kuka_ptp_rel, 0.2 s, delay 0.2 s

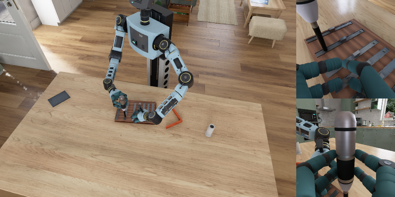R joints 33 -12 -42 60 103 -38 1, 502 255 169, 18 98 1, 98 -18 0, 26, tips 19 -21 130, 19 21 131, -19 21 131, -19 -21 130. L joints 45 71 -72 77 142 -67 -17, 446 309 55, 7 -82 -57, -100 -8 0, 0, tips 1 0 132, 19 -13 105, -19 -13 106, -19 13 106. Torso joints 670. Base. Camera 914 935 1166, -44 -46 -77, -72 69 -1

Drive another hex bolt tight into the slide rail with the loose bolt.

R: PTP_REL {A1 -0.03, A2 -0.16, A3 0.16, A4 -0.39, A5 0.14, A6 -0.13, A7 -0.44}
R: GRIP(10.8)
L: PTP_REL {A1 0.01, A2 -0.03, A3 0.00, A4 -0.06, A5 0.00, A6 -0.03, A7 0.00}
